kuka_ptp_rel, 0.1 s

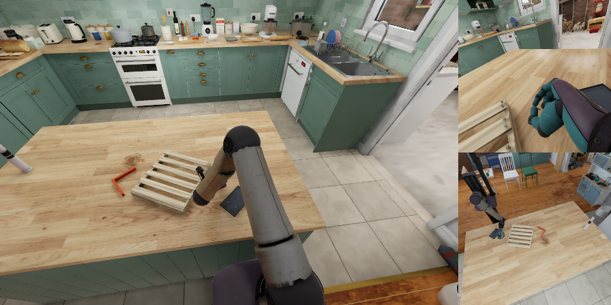R joints -11 65 22 101 58 -67 35, 616 141 46, 74 21 -64, 30 -95 3, 0, tips 18 37 106, 19 53 108, 7 43 69, -10 41 62, -21 40 56. Torso joints 679. Base. Camera 23 144 807, 70 -9 -71, -13 -99 0

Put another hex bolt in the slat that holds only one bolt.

PTP_REL {A1 -2.69, A2 2.98, A3 -0.50, A4 -1.67, A5 -2.36, A6 -5.44, A7 5.44}
